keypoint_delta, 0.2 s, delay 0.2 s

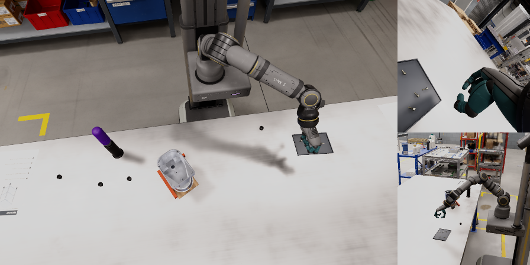R 375 778 333, 0 100 0, 32 0 -95, 5, tips 15 27 91, 15 52 92, 5 37 62. Base. Camera 870, -4 89 46, 100 4 0

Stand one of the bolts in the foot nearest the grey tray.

R499500500502500496500499504t500500500i500500500m500500500 B506524500
